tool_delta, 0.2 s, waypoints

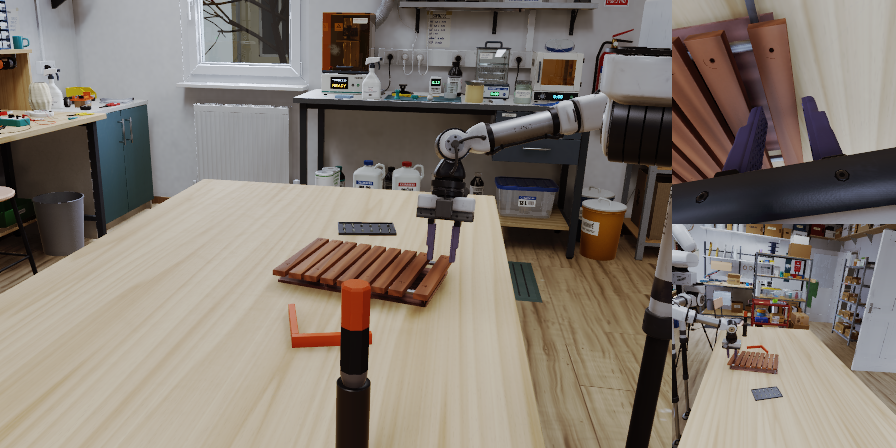R 220 432 1209, -8 97 -23, 95 0 -30, 34. Base. Camera 494, 0 29 96, 100 -1 0

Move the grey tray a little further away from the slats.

R496502500496503483540 B500500500
